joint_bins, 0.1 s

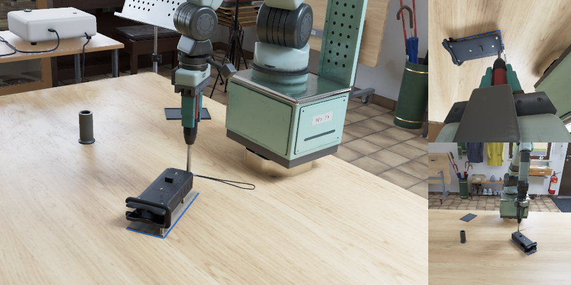R joints -21 22 -14 136 13 23 53, 324 15 959, 0 0 -100, -85 -53 1, 30. Camera 1019 914 1405, -59 -70 -40, -78 63 6

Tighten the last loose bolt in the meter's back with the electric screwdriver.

128 128 128 128 128 128 128 0
